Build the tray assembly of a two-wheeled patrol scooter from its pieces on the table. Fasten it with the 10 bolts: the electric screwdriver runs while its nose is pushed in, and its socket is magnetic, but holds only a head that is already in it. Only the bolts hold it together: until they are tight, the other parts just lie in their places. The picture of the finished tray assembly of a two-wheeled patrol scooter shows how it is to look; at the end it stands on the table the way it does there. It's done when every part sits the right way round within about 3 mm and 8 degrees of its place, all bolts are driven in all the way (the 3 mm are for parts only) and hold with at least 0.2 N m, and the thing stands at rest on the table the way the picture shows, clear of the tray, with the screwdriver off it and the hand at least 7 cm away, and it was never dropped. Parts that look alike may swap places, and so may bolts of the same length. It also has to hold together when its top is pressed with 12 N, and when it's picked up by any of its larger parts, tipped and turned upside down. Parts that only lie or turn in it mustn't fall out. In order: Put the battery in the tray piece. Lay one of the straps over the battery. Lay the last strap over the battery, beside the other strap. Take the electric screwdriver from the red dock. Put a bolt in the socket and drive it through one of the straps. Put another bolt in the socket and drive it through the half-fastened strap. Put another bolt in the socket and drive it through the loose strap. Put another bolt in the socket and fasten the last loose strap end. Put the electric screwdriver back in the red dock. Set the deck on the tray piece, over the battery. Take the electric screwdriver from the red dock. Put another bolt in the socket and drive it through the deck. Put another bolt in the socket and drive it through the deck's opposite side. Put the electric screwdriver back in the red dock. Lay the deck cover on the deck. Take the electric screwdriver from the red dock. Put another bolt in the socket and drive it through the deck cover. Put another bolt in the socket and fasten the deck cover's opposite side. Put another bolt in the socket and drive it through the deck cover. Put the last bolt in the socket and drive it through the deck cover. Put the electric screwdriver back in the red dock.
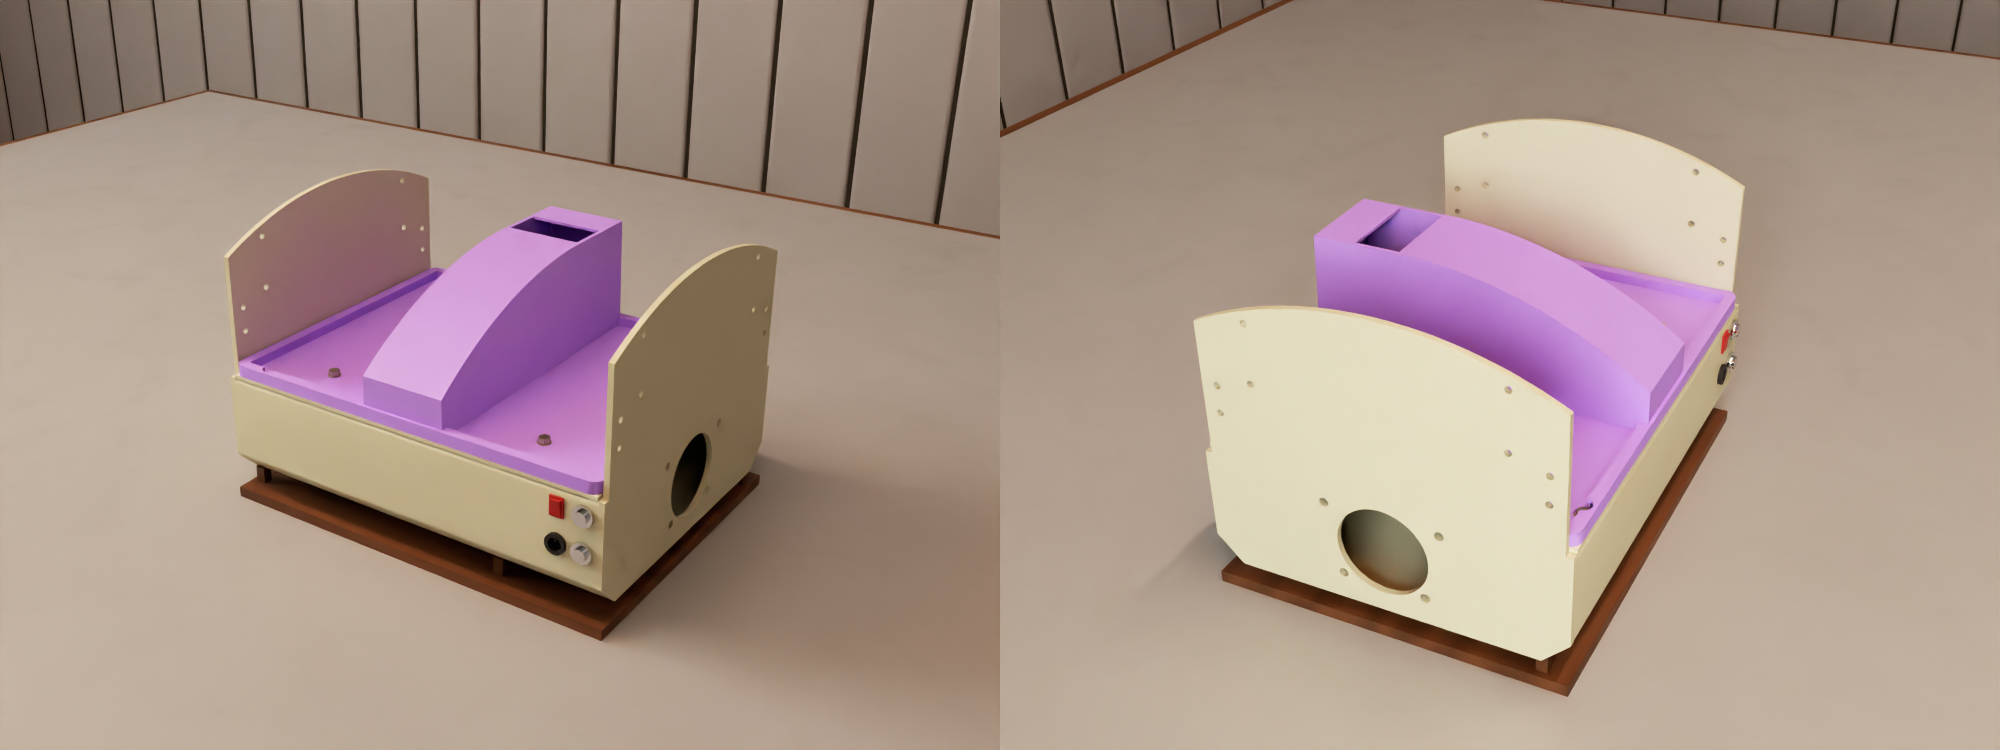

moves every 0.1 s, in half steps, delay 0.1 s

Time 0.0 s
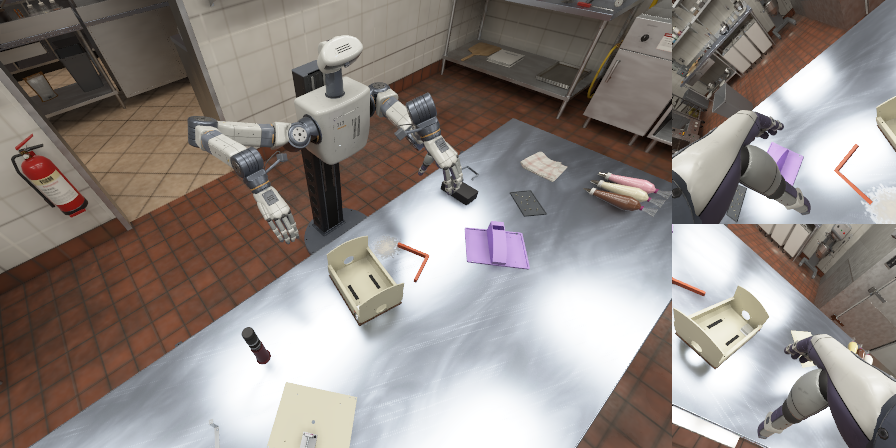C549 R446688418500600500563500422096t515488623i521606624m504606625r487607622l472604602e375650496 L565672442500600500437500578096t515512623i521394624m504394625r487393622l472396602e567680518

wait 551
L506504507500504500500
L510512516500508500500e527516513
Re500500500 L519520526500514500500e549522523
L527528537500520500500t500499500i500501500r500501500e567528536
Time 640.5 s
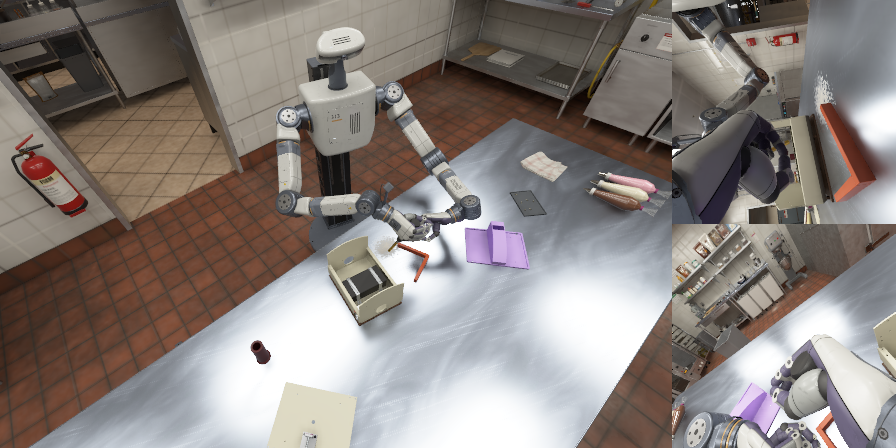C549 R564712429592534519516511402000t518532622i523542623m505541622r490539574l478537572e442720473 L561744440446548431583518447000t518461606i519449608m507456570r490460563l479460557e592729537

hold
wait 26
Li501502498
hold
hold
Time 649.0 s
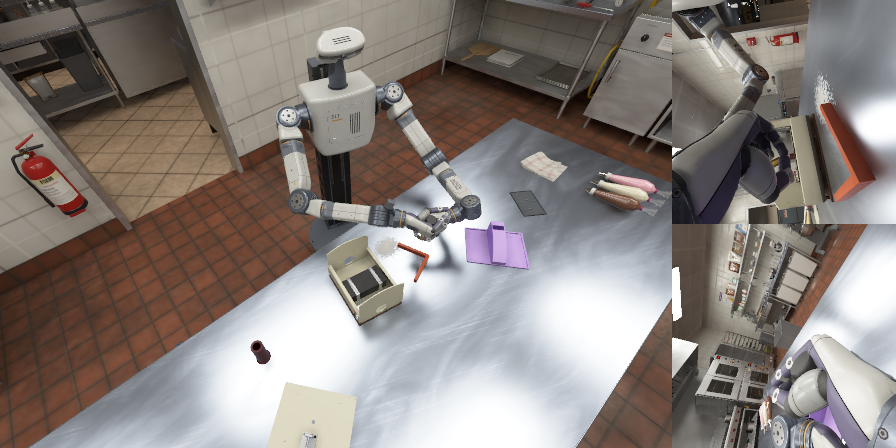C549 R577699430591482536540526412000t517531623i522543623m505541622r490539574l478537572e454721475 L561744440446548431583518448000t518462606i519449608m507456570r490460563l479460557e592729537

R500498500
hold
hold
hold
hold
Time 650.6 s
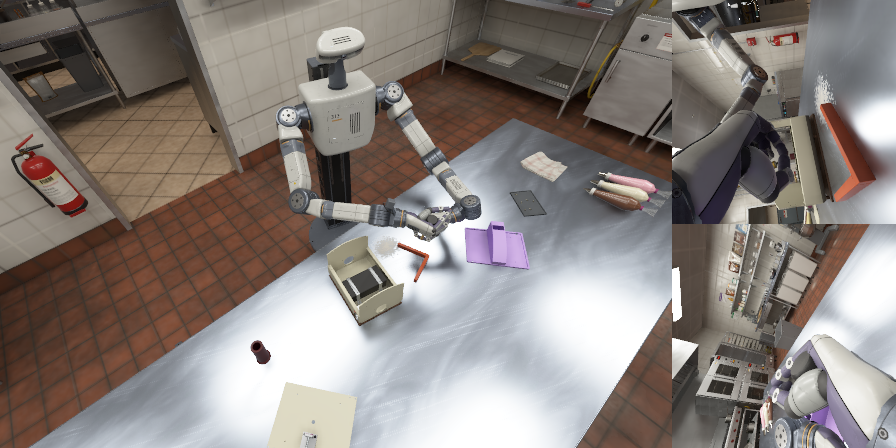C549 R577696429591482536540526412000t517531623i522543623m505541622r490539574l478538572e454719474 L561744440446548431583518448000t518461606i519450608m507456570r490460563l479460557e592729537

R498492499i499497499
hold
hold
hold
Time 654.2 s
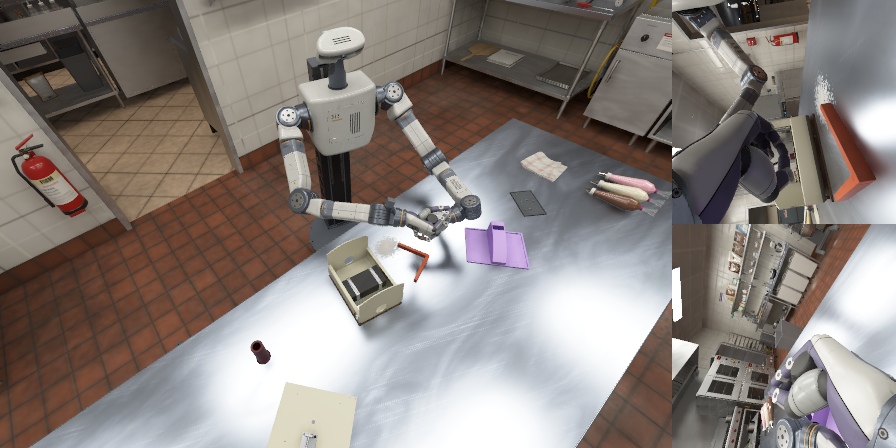C549 R577695429591482536540526412000t517531623i522543623m505541622r490539574l478538572e454719474 L561744440446548431583518448000t517460606i519450608m507456570r490460563l479460557e592729537

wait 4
R500496500 L501500503t500497499i500502499
R501492498 L505500504t501495497i501505497m500500498r500499498l500500498
R500488496 L507500508r500500498
R493486492497504501500 L509498509501496503500t500498498i500501498m499500500r500500499l501500500
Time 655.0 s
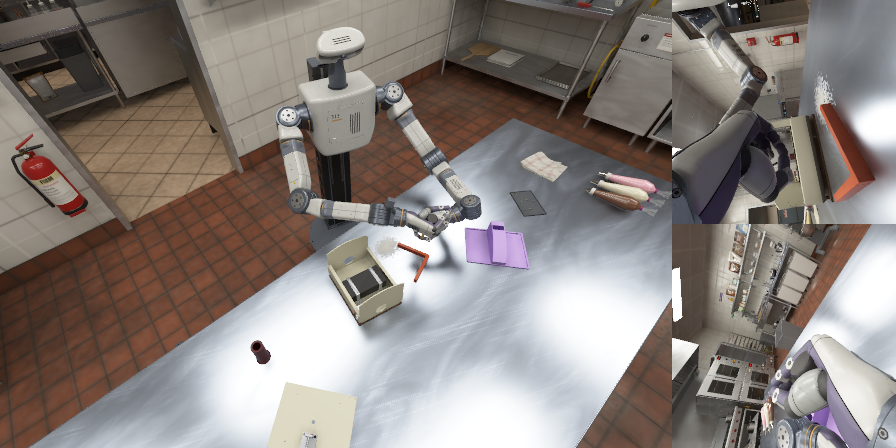C549 R577695429591482536540526412000t517531623i522543623m505541622r490539574l478538572e454718474 L562744441446548431583518448000t517460606i519450607m507456569r490459562l479460556e593729537

R482486487496510500500 L509498504506492507500t500503500i499493500m499500504r500501503l501501502
R466488482490514498500 L508496493510488511500t500507501i498490501m500500505r500500505l501502503
R457492480487516494500 L505496480515480516500i499491501m500500505r500500504l500501502
R448498474482516491500 L500496467518472522500m500500502r500500502l500500502
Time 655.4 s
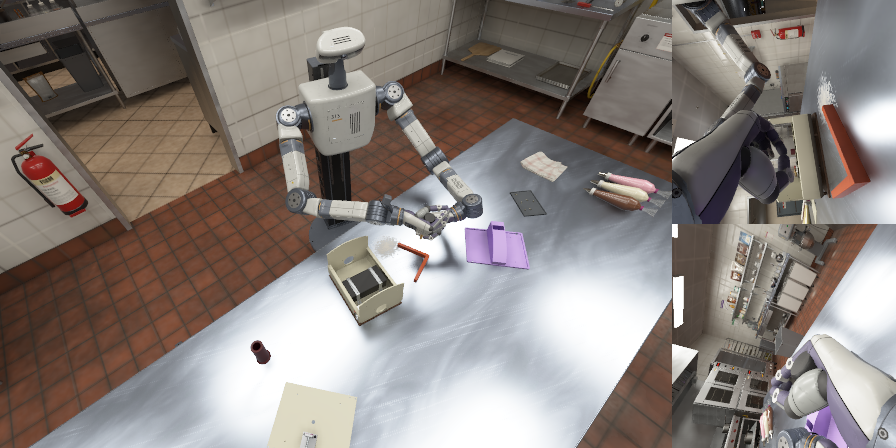C549 R573692426593482531534522409000t517531623i522543623m505541622r490539574l478538572e451718473 L564743441448548430585524453000t517462606i519445607m506457572r490460564l479461557e593730539

R448502475478512490500 L498496462521470525500t500501500m500500501r500500501
R459504483483506494500 L497494468517476519500
R473504487488502497500e478500499 L496494476511482514500
R480502491490498498500e506526516 L496496480508486511500
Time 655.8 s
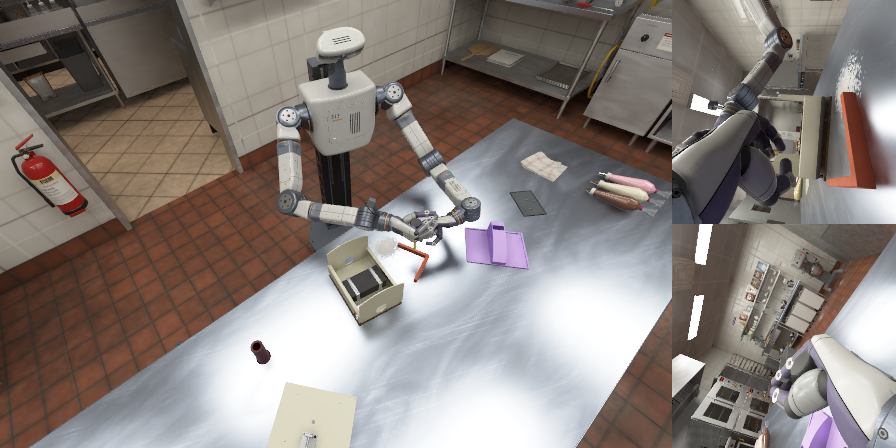C549 R563693420595480525527508404000t517531623i522543623m505541622r490539574l478538572e442719473 L564742433454551427587543475003t517466607i518440608m506457574r490460566l479461559e590732537

R481504489490498498500 L496496480508486511500
R478504490490498498500 L497496479508486511500
R475506488490496498500 L496498476510484511500
R460508477487486500500 L494494462516474518500
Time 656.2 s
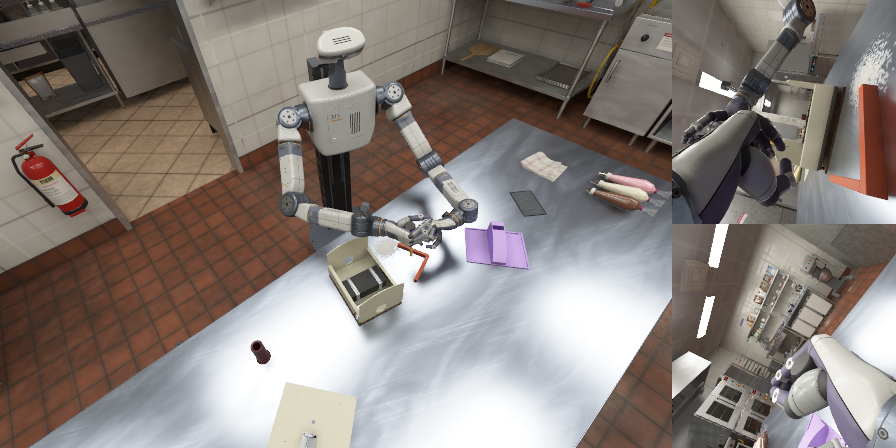C549 R558693418594479528528500404000t517531623i522543623m505541622r490539574l478538572e444726478 L563742429457552426585552487003t517466607i518440608m506457574r490460566l479461559e588732537

R445510467484474506500 L491492445522464528500
R435512465484466510500 L490492436527460532500
R437516466487464514500 L489490435529458533500
R445522472491468515500t501505499 L491488434529458533500
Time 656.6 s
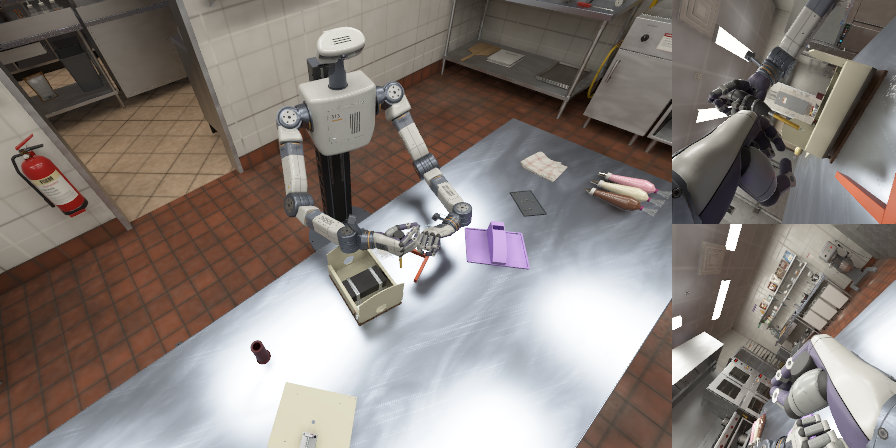C549 R547696413588485545544492411000t517531623i522543623m505541622r490539574l478538572e447726478 L562741418465557426573566516003t517466607i518440608m506457574r490460566l479461559e583733534

R456526481495474515500 L494486433527458532500e483488474
R468534487499482513500 L495486431529458533500
R479542492498490508500 L494490433529458533500
R492546498 L490490436527458532500
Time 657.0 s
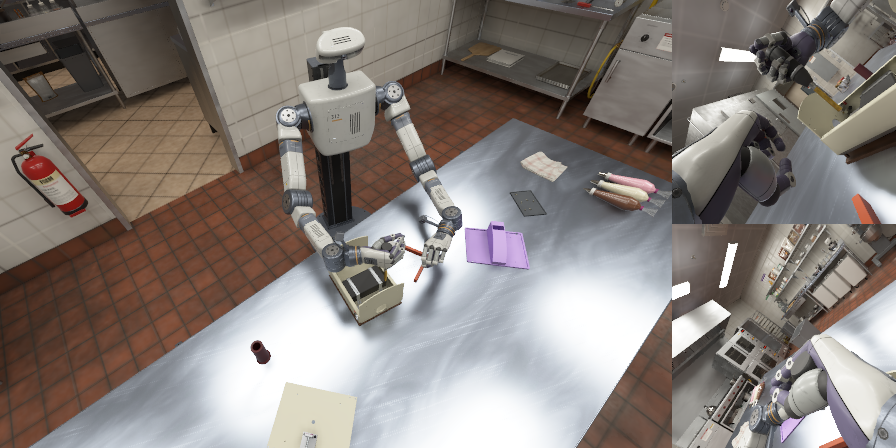C549 R537703409579495561561493421000t517532623i522543623m505541622r490539574l478538572e448716472 L561739403472565430545574550003t517466607i518440608m506457574r490460566l479461559e578731528

R497544501 L491490440526460530500
R501538503 L492490447521466525500
R503530504 L495490458517472519500
R502522501 L496492471514480513500
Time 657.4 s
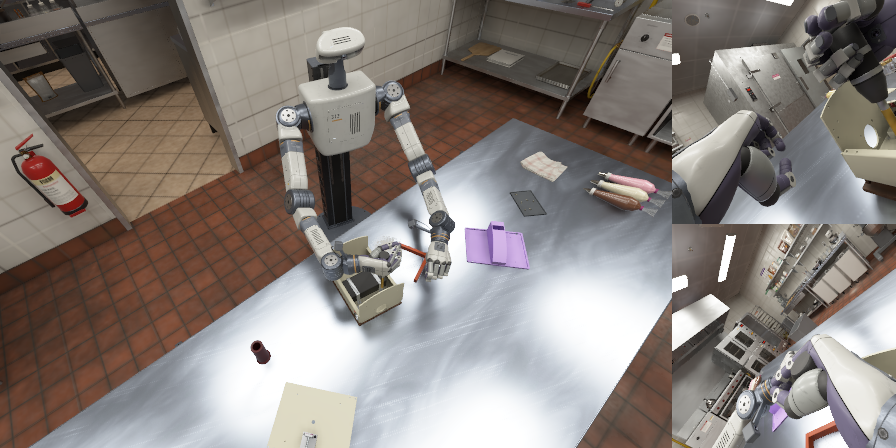C549 R536712409578496563563494422000t517532623i522543623m505541622r490539574l478538572e450717472 L559737390475572435511569572003t517466607i518440608m506457574r490460566l479461559e575724520

R500514500 L500494482507488508500
L500498491503494504500
hold
hold
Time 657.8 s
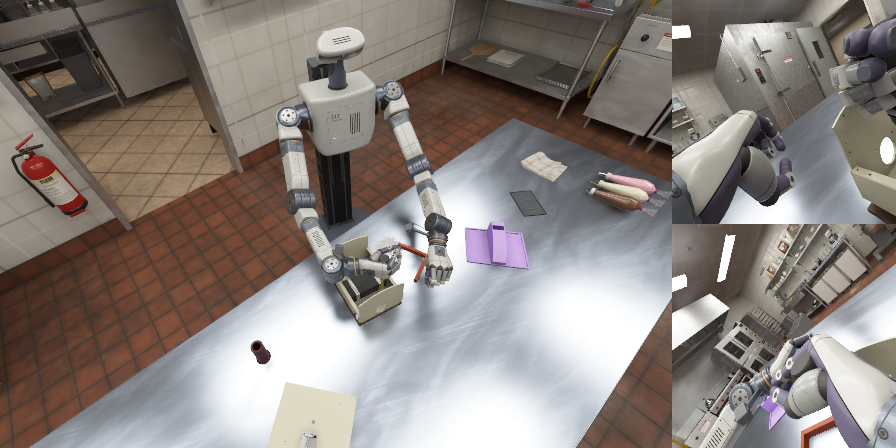C549 R536716409578496563562494422000t517532623i522543623m505541622r490539574l478538572e451717472 L558736386476575438499564577003t517466607i518440608m506457574r490460566l479461559e571720516

Ri499498499
hold
Rt501504499
hold
Ri500498499
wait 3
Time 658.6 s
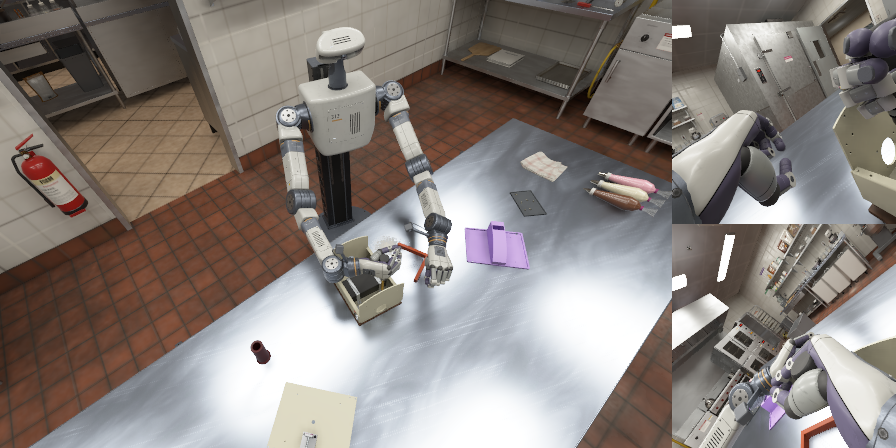C549 R536716409578496563562494422000t517532622i522543623m505541622r490539574l478538572e451717472 L558736386476575438499564577003t517466607i518440608m506457574r490460566l479461559e571720516

hold
hold
hold
hold
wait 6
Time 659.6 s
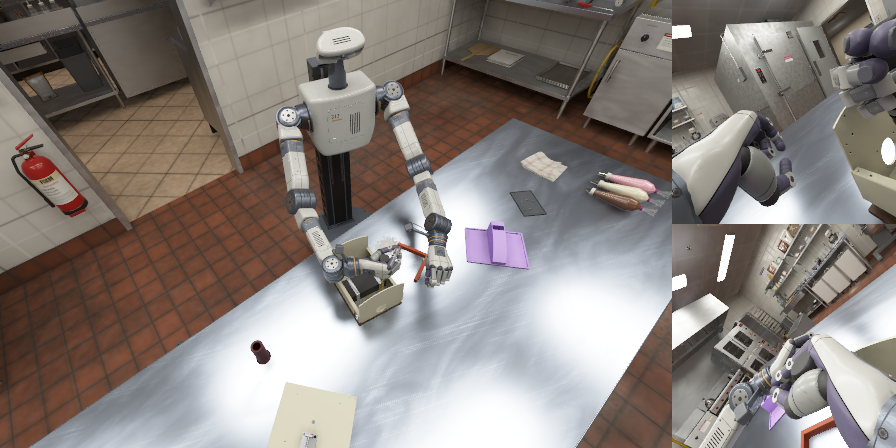C549 R536716409578496563562494422000t517532622i523543623m505541622r490539574l478538572e451717472 L558736386476575438499564577003t517466607i518440608m506457574r490460566l479461559e571720516

Ri499497499
hold
hold
hold
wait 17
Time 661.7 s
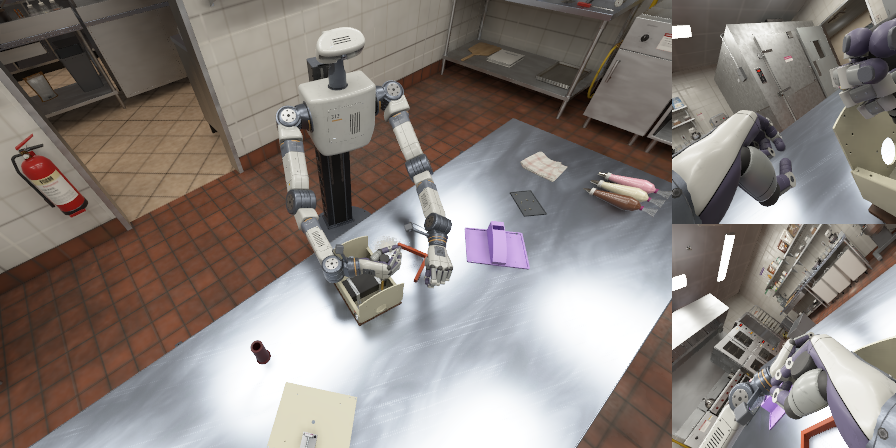C549 R536716409578496563562494422000t518532622i523543623m505541622r490539574l478538572e451717472 L558736386476575438499564577003t517466607i518440608m506457574r490460566l479461559e571720516

hold
R500500500
R497502501
R496502503
R496502503
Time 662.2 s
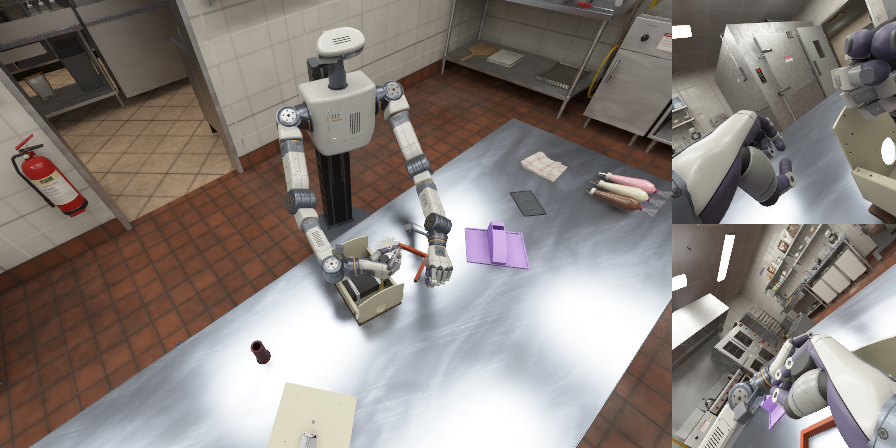C549 R536716409578496563562494422000t518532622i523543623m505541622r490539574l478538572e451717472 L558736386476575438499564577003t517466607i518440608m506457574r490460566l479461559e571720516

R496502503t502504499
R498502504
R499502502
R499502502i498496498
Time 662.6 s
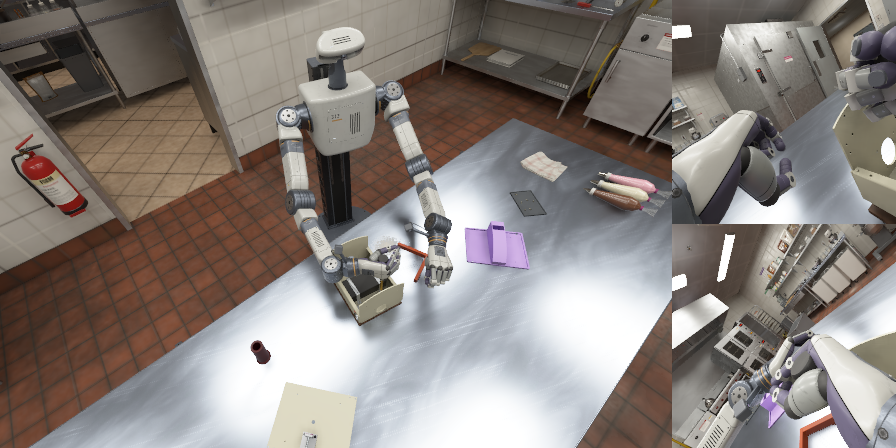C549 R535717409578496563562494422000t518532622i523543623m505541622r490539574l478538572e451718473 L558736386476575438499564577003t517466607i518440608m506457574r490460566l479461559e571720516

hold
hold
R500500500t501504499i499497499
hold
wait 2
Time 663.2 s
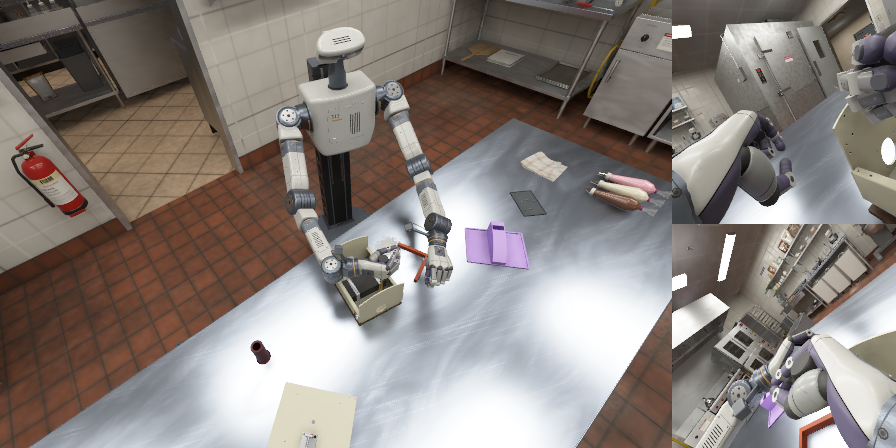C549 R535718409578496563563493422000t518532622i522544623m505541622r490539574l478538572e451718473 L558736386476575438499564577003t517466607i518440608m506457574r490460566l479461559e571720516

R499502502
R499500502
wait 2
Rt500503499
hold
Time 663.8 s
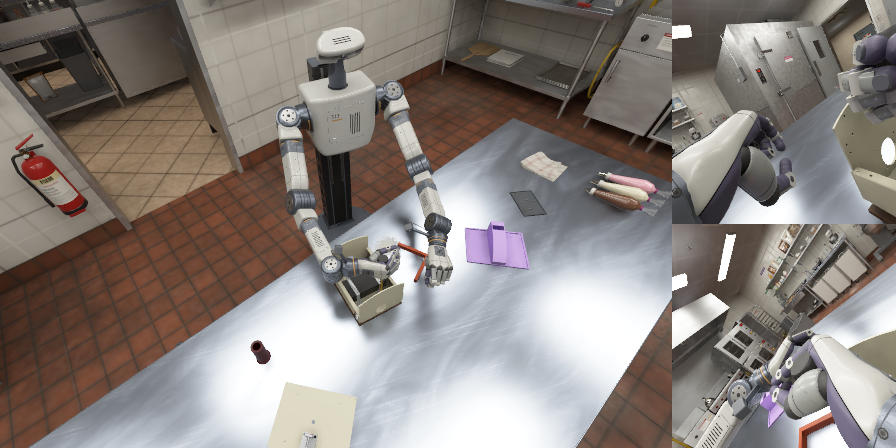C549 R535718410578496563563493422000t518532622i522544623m505541622r490539574l478538572e451719473 L558736386476575438499564577003t517466607i518440608m506457574r490460566l479461559e571720516

hold
hold
Rt501504500
hold
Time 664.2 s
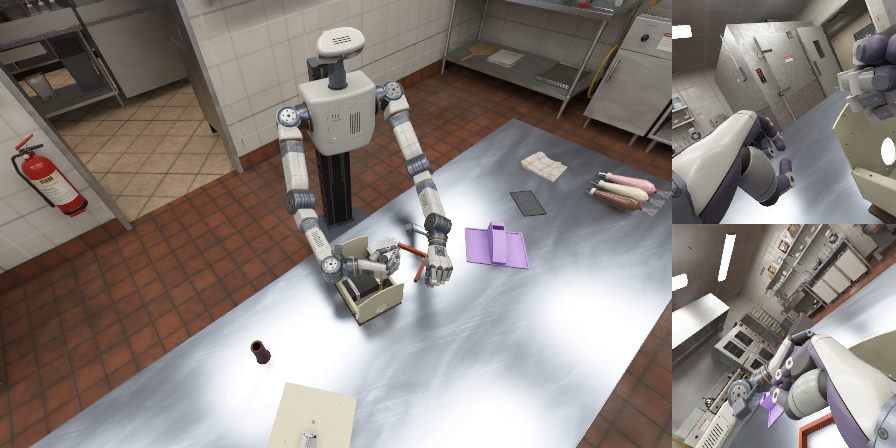C549 R535718410578496563563493422000t518532622i522543623m505541622r490539574l478538572e451719473 L558736386476575438499564577003t517466607i518440608m506457574r490460566l479461559e571720516

hold
hold
hold
hold
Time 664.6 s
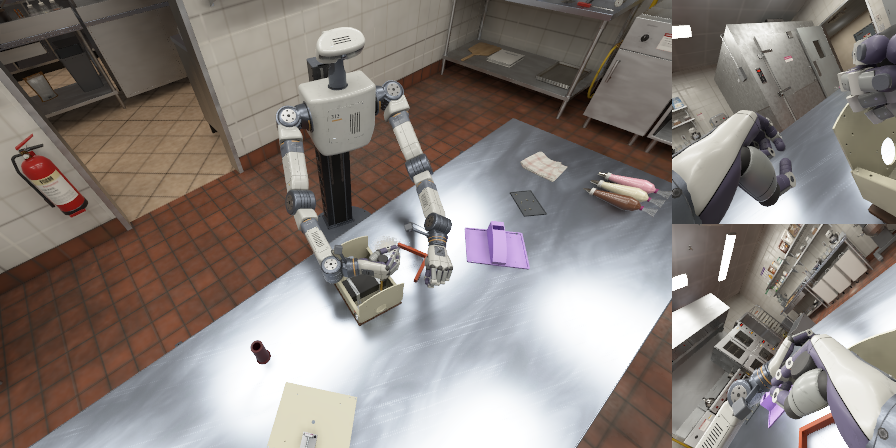C549 R535718410578496563563493422000t518531623i522543623m505541622r490539574l478538572e451719473 L558736386476575438499564577003t517466607i518440608m506457574r490460566l479461559e571720516

hold
hold
hold
hold
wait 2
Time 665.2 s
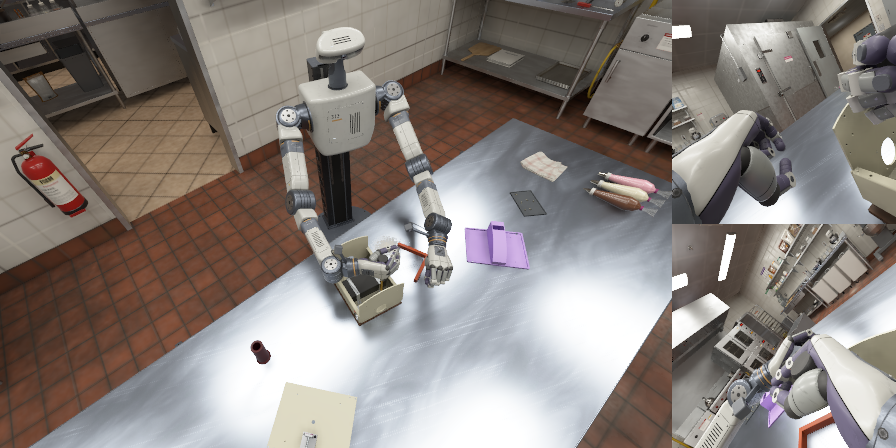C549 R535718410578496563563493422000t518531623i522543623m505541622r490539574l478538572e451719473 L558736386476575438499564577003t517466607i518440608m506457574r490460566l479461559e571720516

Rt500504499
hold
hold
hold
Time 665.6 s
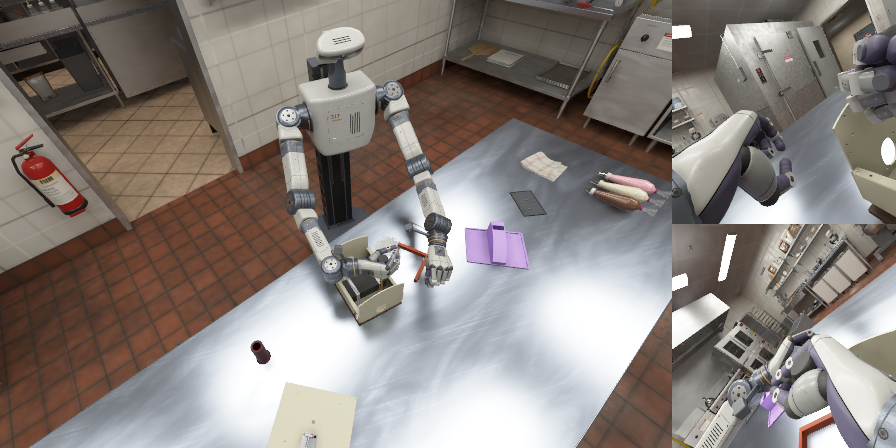C549 R535718410578496563563493422000t517532622i522543623m505541622r490539574l478538572e451719473 L558736386476575438499564577003t517466607i518440608m506457574r490460566l479461559e571720516

hold
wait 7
R501502498
hold
R501504498
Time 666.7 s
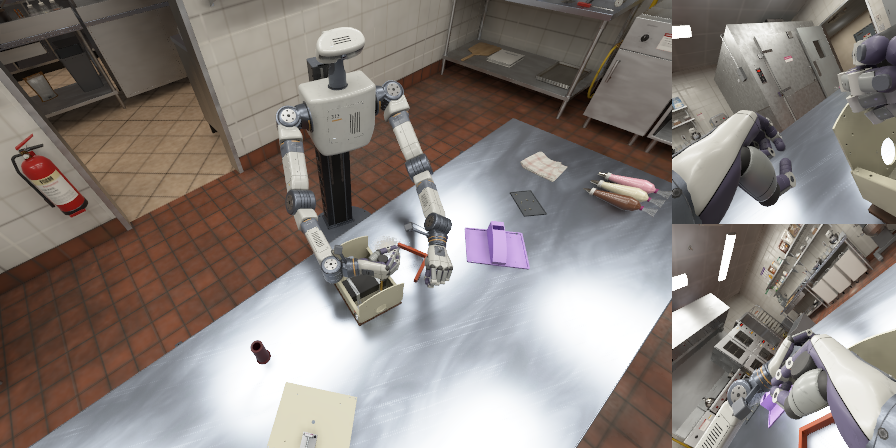C549 R535718409578496563563493422000t517532622i522543623m505541622r490539574l478538572e451718473 L558736386476574438499564577003t517466607i518440608m506457574r490460566l479461559e571720516

R500504500
R500506500
hold
R501508498
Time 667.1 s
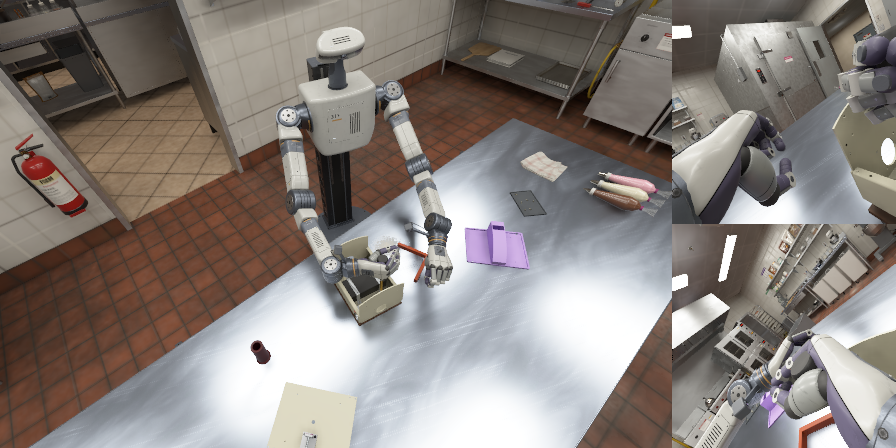C549 R535718409578496563563493422000t517532622i522543623m505541622r490539574l478538572e451718473 L558736386476574438499564577003t517466607i518440608m506457574r490460566l479461559e571720516

R503510499
hold
hold
R504510500500500504500
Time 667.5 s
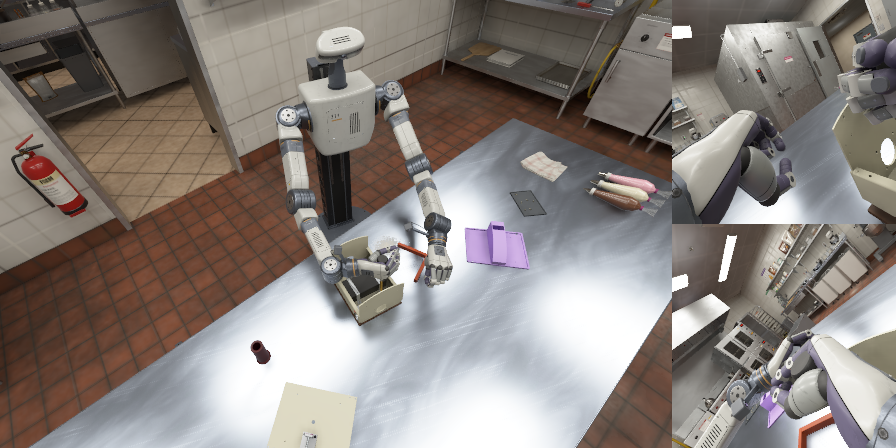C549 R535718409578496563562493422000t517532622i522543623m505541622r490539574l478538572e451718473 L558736386476574438499564577003t517466607i518440608m506457574r490460566l479461559e571720516

hold
hold
hold
hold
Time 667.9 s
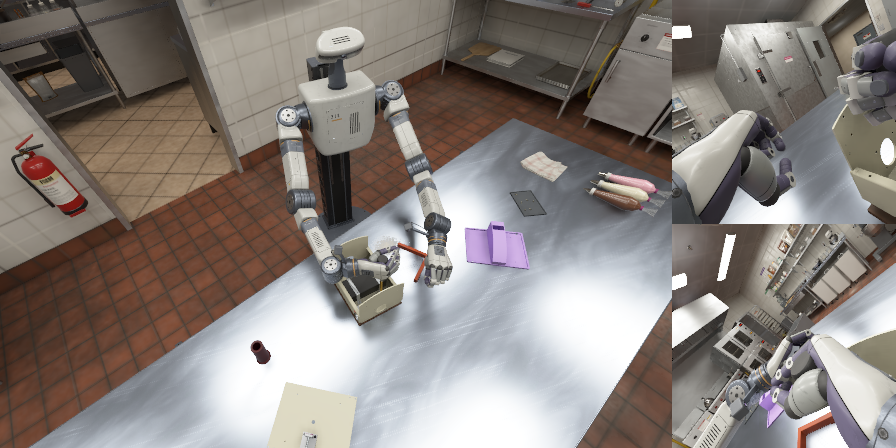C549 R535718409578497563562493422000t517532622i522543623m505541622r490539574l478538572e451718473 L558736386476574438499564577003t517466607i518440608m506457574r490460566l479461559e571720516

hold
hold
hold
hold
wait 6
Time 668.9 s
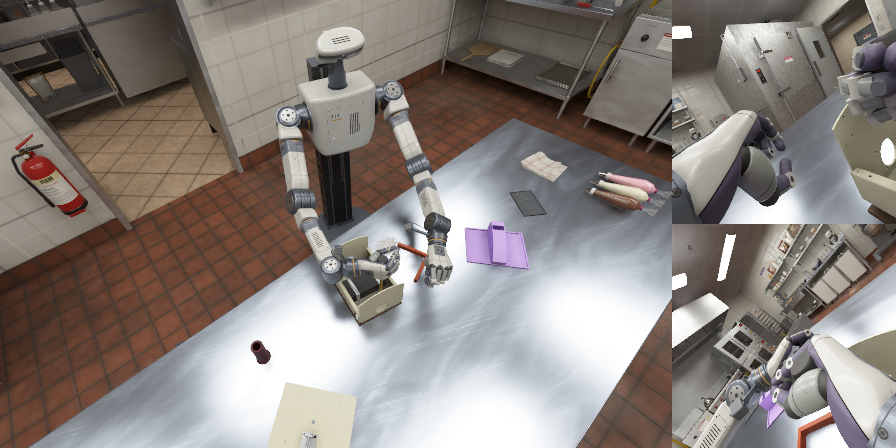C549 R535718409578497563562493422000t517532622i522543623m505541622r490539574l478538572e451718473 L558736386476574438499564577003t517466607i518440608m506457574r490460566l479461559e571720516

hold
hold
hold
hold
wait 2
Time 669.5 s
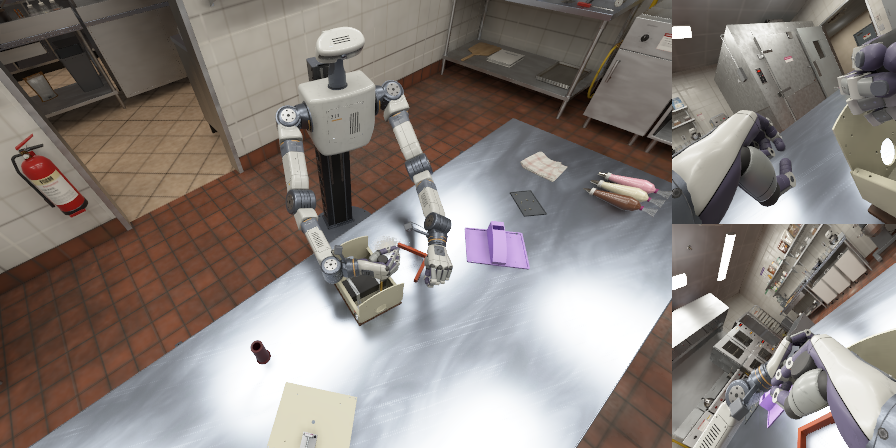C549 R535718409578497563562493422000t517532622i522543623m505541622r490539574l478538572e451718473 L558736386476574438499564577003t517466607i518440608m506457574r490460566l479461559e571720516

hold
hold
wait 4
Rt501503499
hold
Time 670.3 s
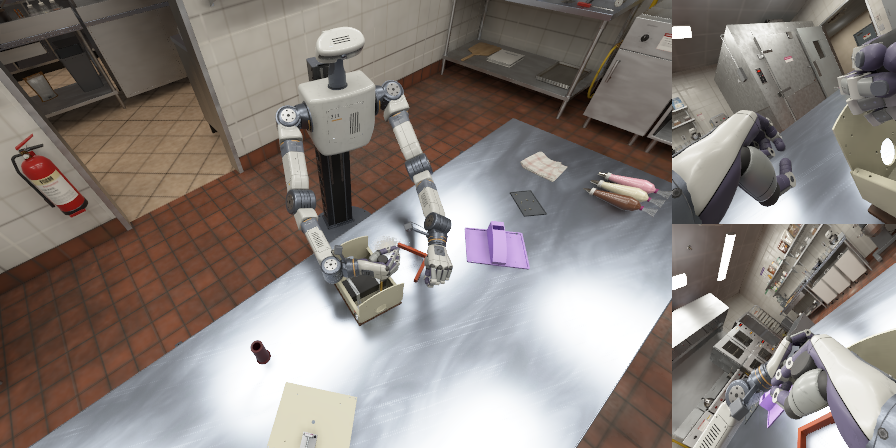C549 R535718409578497563562493422000t517532622i522543623m505541622r490539574l478538572e451718473 L558736386476574438499564577003t517466607i518440608m506457574r490460566l479461559e571720516

hold
hold
hold
hold
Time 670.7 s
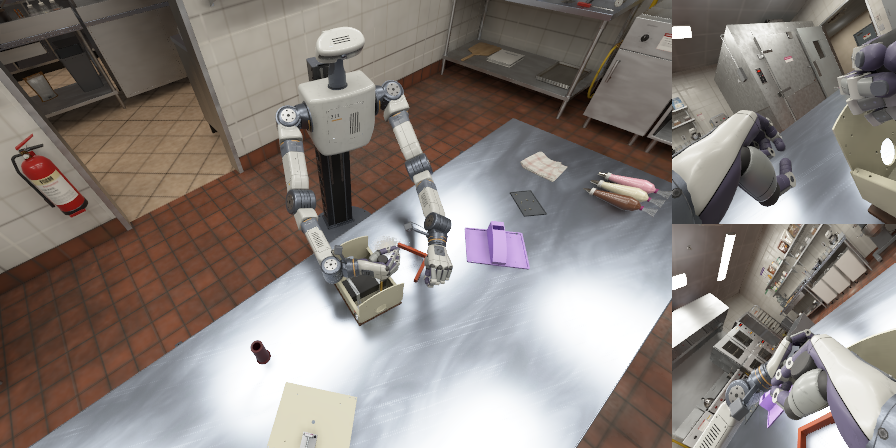C549 R535718409578497563562493422000t518532622i522543623m505541622r490539574l478538572e451718473 L558736386476574438499564577003t517466607i518440608m506457574r490460566l479461559e571720516

R502506501
hold
R502504501
hold
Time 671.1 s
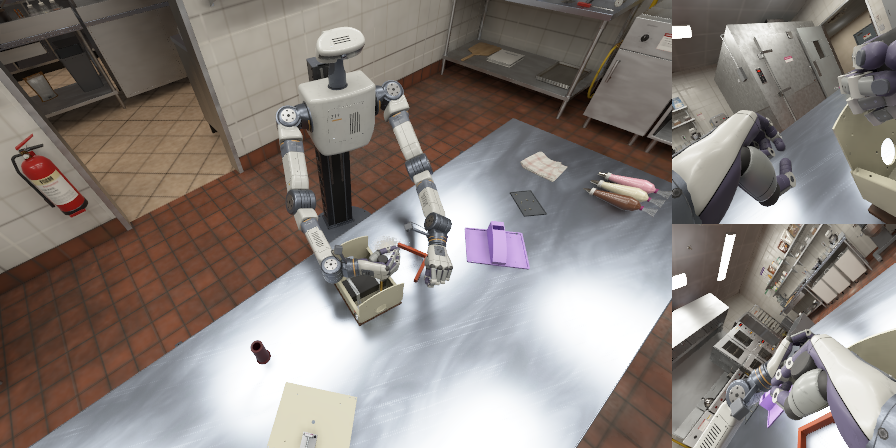C549 R535718409578497563562493422000t518532622i522543623m505541622r490539574l478538572e451718473 L558736386476574438499564577003t517466607i518440608m506457574r490460566l479461559e571720516

hold
R501506503
hold
R502508501
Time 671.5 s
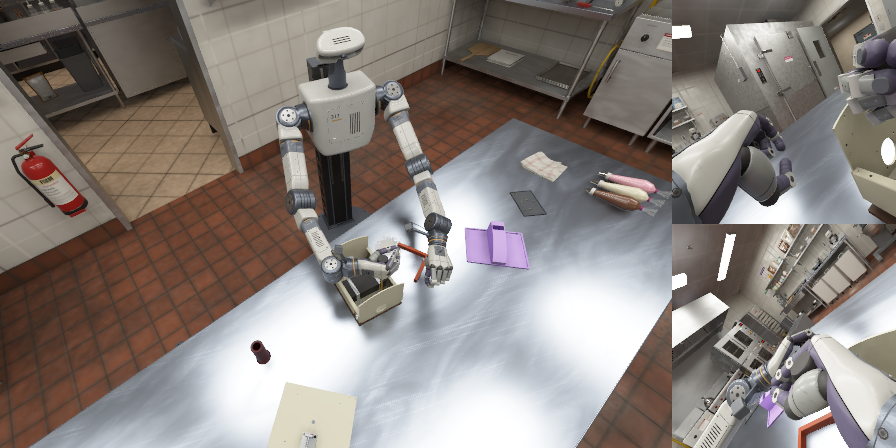C549 R535718410578497563562493422000t518532622i522543623m505541622r490539574l478538572e451718473 L558736386476575438499564577003t517466607i518440608m506457574r490460566l479461559e571720516

hold
hold
hold
hold
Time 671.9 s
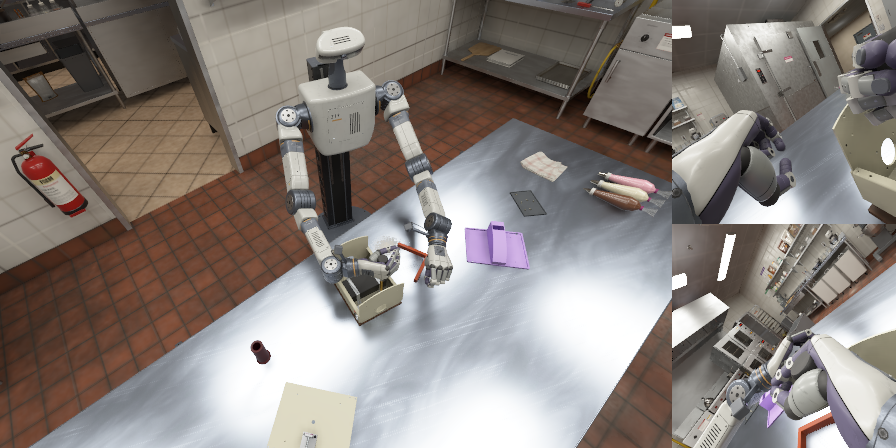C549 R535718409578497563562493422000t518532622i522543623m505541622r490539574l478538572e451718473 L558736386476574438499564577003t517466607i518440608m506457574r490460566l479461559e571720516

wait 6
Rt500503500
hold
hold
hold
Rt501504499
hold
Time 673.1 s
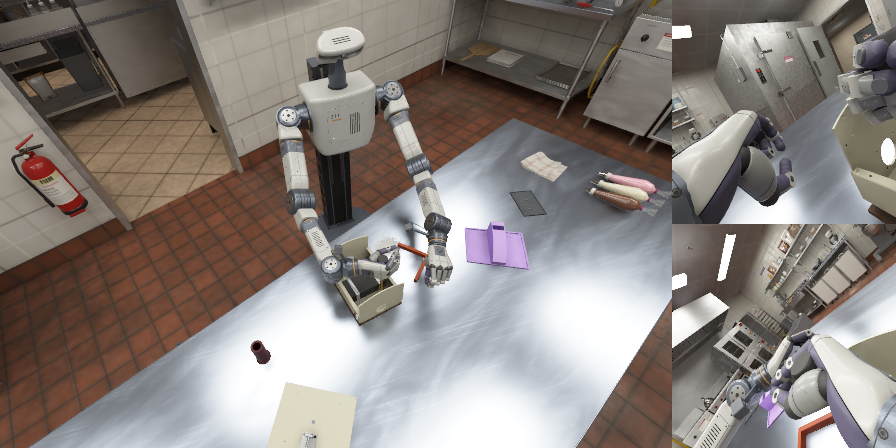C549 R535718409578497563562493422000t517531623i522543623m505541622r490539574l478538572e451718473 L558736386476574438499564577003t517466607i518440608m506457574r490460566l479461559e571720516

hold
hold
hold
hold
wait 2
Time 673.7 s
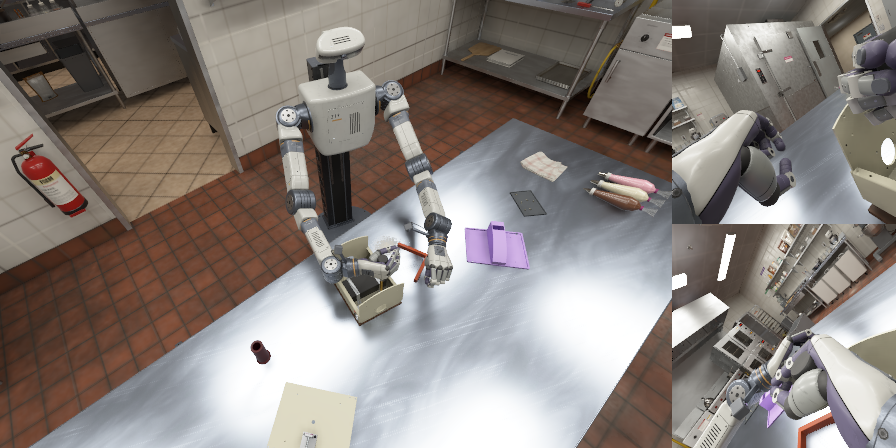C549 R535718409578497563562493422000t517531622i522543623m505541622r490539574l478538572e451718473 L558736386476574438499564577003t517466607i518440608m506457574r490460566l479461559e571720516

hold
hold
hold
hold
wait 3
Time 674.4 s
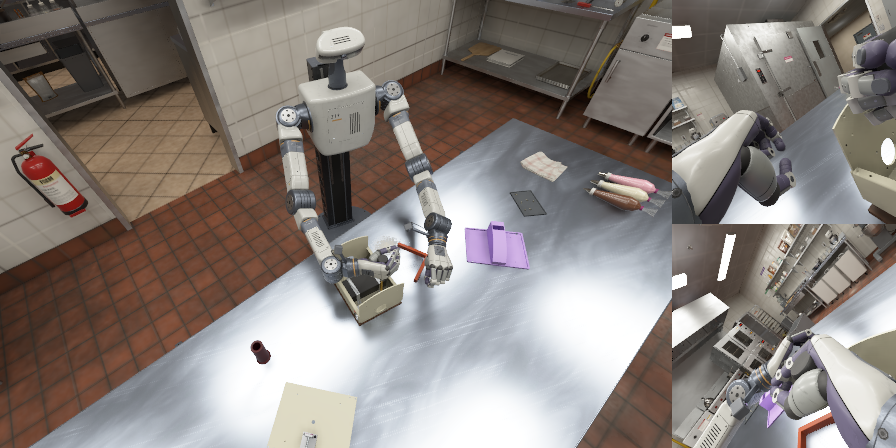C549 R535718409578497563562493422000t517531622i522543623m505541622r490539574l478538572e451718473 L558736386476574438499564577003t517466607i518440608m506457574r490460566l479461559e571720516

hold
hold
hold
hold
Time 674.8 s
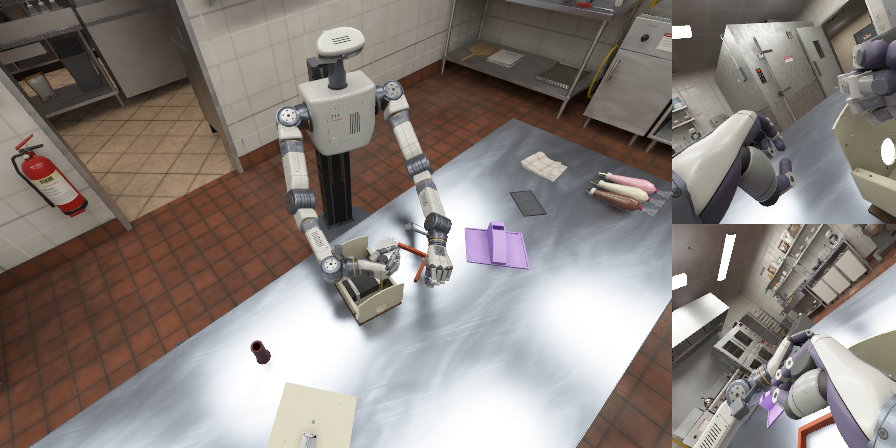C549 R535718409578497563562493422000t517531622i522543623m505541622r490539574l478538572e451718473 L558736386476574438499564577003t517466607i518440608m506457574r490460566l479461559e571720516

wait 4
R502506501
hold
hold
R500508500
R502510501
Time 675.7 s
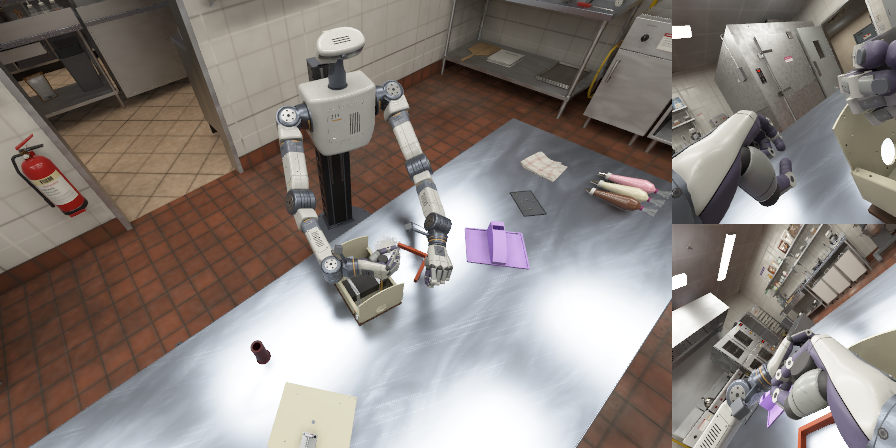C549 R535718409578497563562493422000t517531622i522543623m505541622r490539574l478538572e451718473 L558736386476574438499564577003t517466607i518440608m506457574r490460566l479461559e571720516

Ri499496498
hold
hold
R504512502i499497499
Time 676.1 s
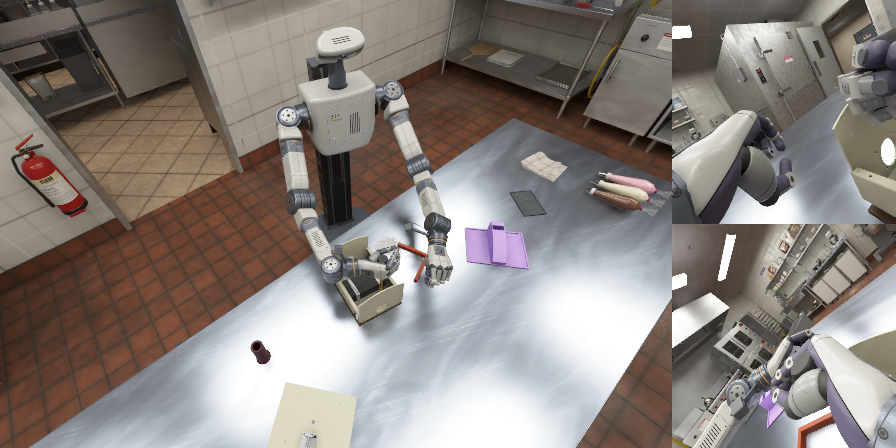C549 R535718409578497563562493422000t517531622i522542623m505541622r490539574l478538572e451718473 L558736386476574438499564577003t517466607i518440608m506457574r490460566l479461559e571720516

hold
hold
hold
hold
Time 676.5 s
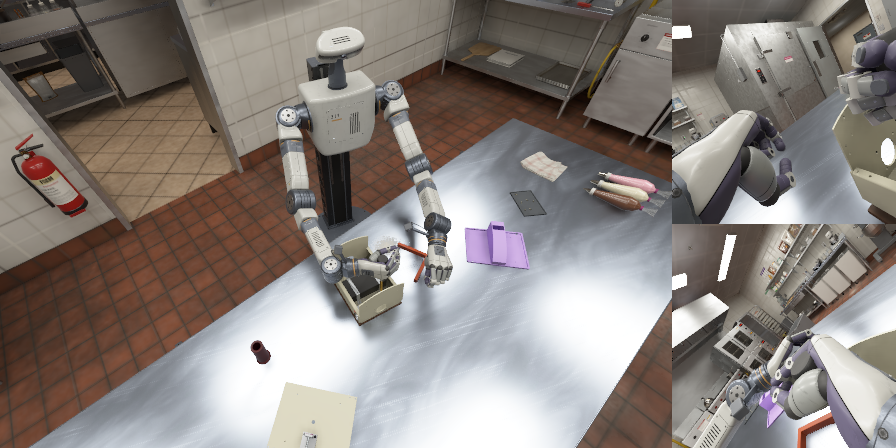C549 R535718409578497563562493422000t517531622i523543623m505541622r490539574l478538572e451718473 L558736386476574438499564577003t517466607i518440608m506457574r490460566l479461559e571720516

hold
Ri498496498
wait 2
Ri499497499
hold
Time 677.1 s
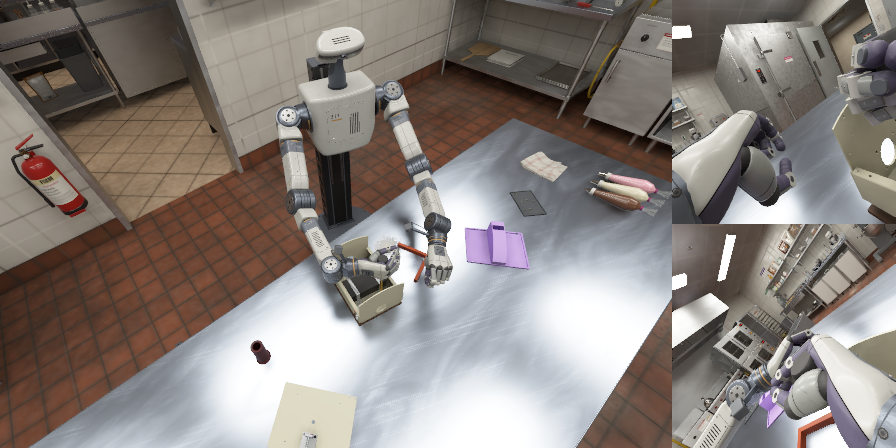C549 R535718409578497563562493422000t517531622i522542623m505541622r490539574l478538572e451718473 L558736386476574438499564577003t517466607i518440608m506457574r490460566l479461559e571720516

hold
hold
hold
hold
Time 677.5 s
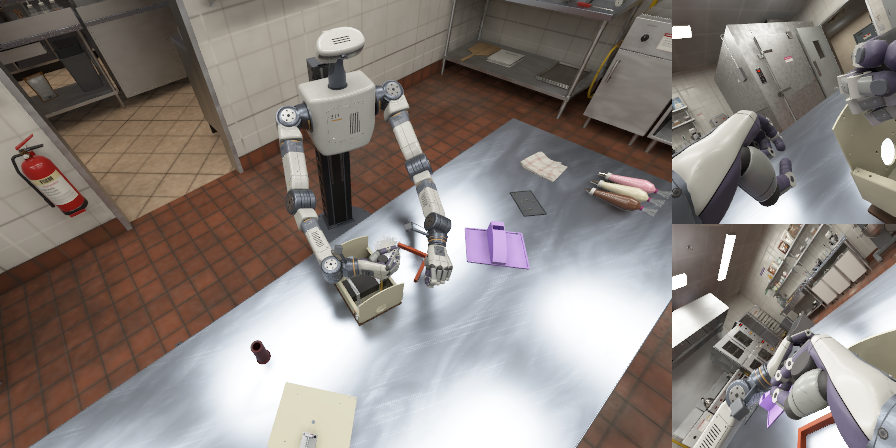C549 R535718409578497563562493422000t517531622i523543623m505541622r490539573l478538572e451718473 L558736386476574438499564577003t517466607i518440608m506457574r490460566l479461559e571720516

hold
hold
hold
Ri498496498
